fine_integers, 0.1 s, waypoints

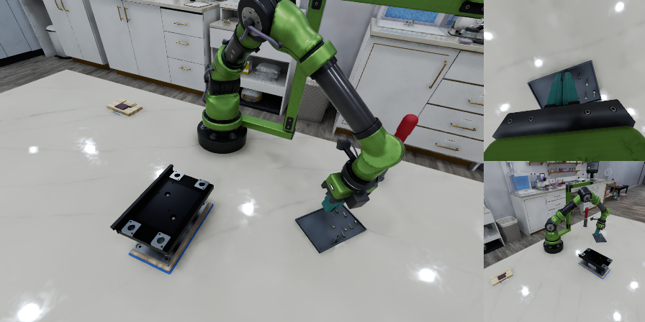R 173 383 38, -16 -14 -98, -62 78 -1, 5. Camera 607 294 500, -70 -25 -67, -38 92 6
17350,38280,3826,9659,-27718,1189,506

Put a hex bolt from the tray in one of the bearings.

19422,35893,5826,10126,-26651,2529,0
